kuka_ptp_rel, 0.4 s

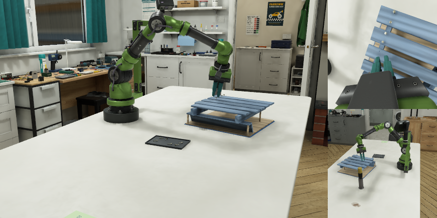R joints 8 37 33 85 -25 82 -112, 416 169 130, -22 23 -95, 93 35 -13, 12. Camera 847 -1303 430, -42 88 -24, 90 43 0

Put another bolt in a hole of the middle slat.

PTP_REL {A1 1.05, A2 2.43, A3 -8.52, A4 -10.07, A5 -9.58, A6 20.55, A7 1.96}
GRIP(20.1)
